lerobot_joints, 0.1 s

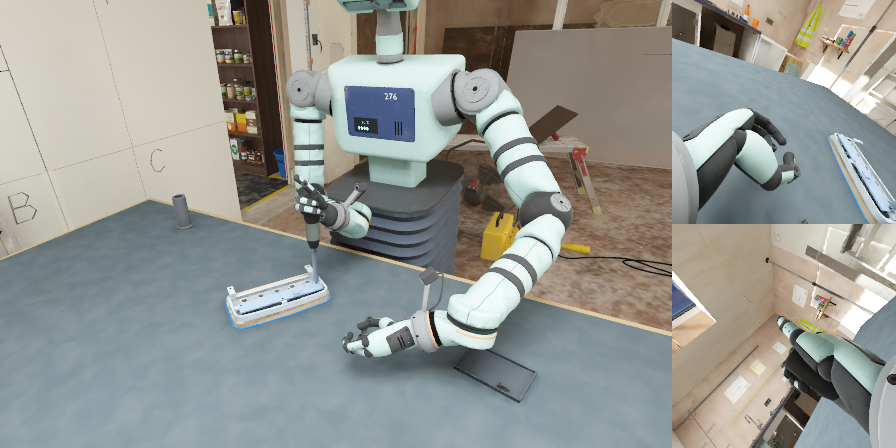R joints 19 1 -50 99 54 73 -18, 456 27 239, 76 50 42, 45 -87 23, 0, tips 61 77 65, 18 31 72, 4 22 61. L joints 40 44 -36 66 143 -58 11, 556 174 69, -28 -89 -36, -96 25 13, 6, tips 15 -26 90, 15 -53 91, 5 -37 63. Torso joints 230. Base. Camera 1032 457 549, -75 -49 -44, -52 85 -4
{"right_j1.pos": 18.8, "right_j2.pos": 0.6, "right_j3.pos": -50.2, "right_j4.pos": 98.9, "right_j5.pos": 53.9, "right_j6.pos": 72.6, "right_j7.pos": -17.6, "right_grip.pos": 0, "right_thumb_x.pos": 60.5, "right_thumb_y.pos": 77.5, "right_thumb_z.pos": 65.4, "right_index_x.pos": 17.8, "right_index_y.pos": 31.2, "right_index_z.pos": 72.5, "right_middle_x.pos": 3.8, "right_middle_y.pos": 22.4, "right_middle_z.pos": 61.4, "left_j1.pos": 40.3, "left_j2.pos": 44.4, "left_j3.pos": -35.8, "left_j4.pos": 65.7, "left_j5.pos": 143.2, "left_j6.pos": -57.9, "left_j7.pos": 11.1, "left_grip.pos": 7, "left_thumb_x.pos": 14.5, "left_thumb_y.pos": -26.1, "left_thumb_z.pos": 90.3, "left_index_x.pos": 14.8, "left_index_y.pos": -52.7, "left_index_z.pos": 91.5, "left_middle_x.pos": 5.4, "left_middle_y.pos": -36.8, "left_middle_z.pos": 62.5, "t1.pos": 229.6, "forward.pos": 0.0, "left.pos": 0.0, "turn_left.pos": 0.0}

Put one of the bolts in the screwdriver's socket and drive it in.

{"right_j1.pos": 18.8, "right_j2.pos": 0.6, "right_j3.pos": -50.3, "right_j4.pos": 98.4, "right_j5.pos": 53.6, "right_j6.pos": 72.8, "right_j7.pos": -17.3, "right_grip.pos": 0, "right_thumb_x.pos": 54.0, "right_thumb_y.pos": 80.6, "right_thumb_z.pos": 66.8, "right_index_x.pos": 17.5, "right_index_y.pos": 30.3, "right_index_z.pos": 62.0, "right_middle_x.pos": 4.1, "right_middle_y.pos": 25.1, "right_middle_z.pos": 52.3, "left_j1.pos": 40.4, "left_j2.pos": 44.4, "left_j3.pos": -35.8, "left_j4.pos": 65.6, "left_j5.pos": 143.2, "left_j6.pos": -57.9, "left_j7.pos": 11.1, "left_grip.pos": 7, "left_thumb_x.pos": 14.5, "left_thumb_y.pos": -25.9, "left_thumb_z.pos": 90.3, "left_index_x.pos": 14.6, "left_index_y.pos": -52.8, "left_index_z.pos": 91.4, "left_middle_x.pos": 5.4, "left_middle_y.pos": -36.7, "left_middle_z.pos": 62.0, "t1.pos": 229.5, "forward.pos": -0.1, "left.pos": -0.2, "turn_left.pos": 0.0}
